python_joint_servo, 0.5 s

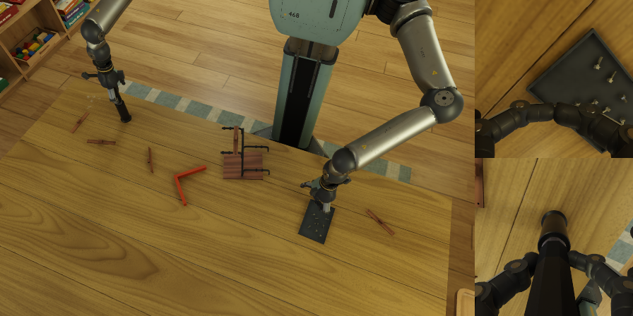R joints 95 81 -119 72 -65 6 -126, 411 -673 140, 2 -3 -100, -88 -48 0, 22, tips 0 -21 144, 23 77 145, 0 19 145, -23 81 144. L joints 76 35 -108 85 -61 -8 -2, 524 209 39, 0 -3 -100, 78 62 -2, 0, tips 0 8 128, 23 -80 144, 0 -6 130, -23 -80 144. Torso joints 810. Base. Camera 1101 117 1143, -50 -19 -85, -36 93 0
right.servo_j([1.650, 1.415, -2.076, 1.261, -1.138, 0.104, -2.198])
right.gripper.move(0.022)
right.move_thumb(0.000, -0.021, 0.144)
right.move_index(0.023, 0.077, 0.145)
right.move_middle(0.000, 0.019, 0.145)
right.move_ring(-0.023, 0.081, 0.144)
left.servo_j([1.324, 0.614, -1.888, 1.486, -1.063, -0.145, -0.036])
left.gripper.move(0.000)
left.move_thumb(0.000, 0.008, 0.128)
left.move_index(0.023, -0.080, 0.144)
left.move_middle(0.000, -0.006, 0.130)
left.move_ring(-0.023, -0.080, 0.144)
torso.move(0.810)
base.move(0.000, 0.000, 0.000)

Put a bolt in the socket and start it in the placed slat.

right.servo_j([1.642, 1.411, -2.080, 1.258, -1.124, 0.106, -2.197])
right.gripper.move(0.007)
right.move_thumb(0.000, -0.001, 0.136)
right.move_index(0.023, 0.078, 0.145)
right.move_middle(0.000, -0.011, 0.131)
right.move_ring(-0.023, 0.080, 0.145)
left.servo_j([1.389, 0.573, -1.986, 1.487, -1.042, -0.104, -0.428])
left.move_thumb(0.000, 0.006, 0.127)
left.move_middle(0.000, -0.002, 0.127)
torso.move(0.812)
